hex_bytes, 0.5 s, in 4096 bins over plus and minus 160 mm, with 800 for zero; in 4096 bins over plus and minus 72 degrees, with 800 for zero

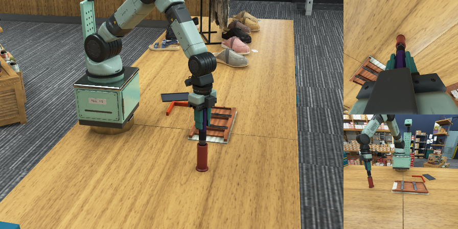R 101 713 1435, 2 100 -1, -75 1 -66, 27. Camera 901, -1 43 90, 100 1 0

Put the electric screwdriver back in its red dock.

7EE802838800800800FEA
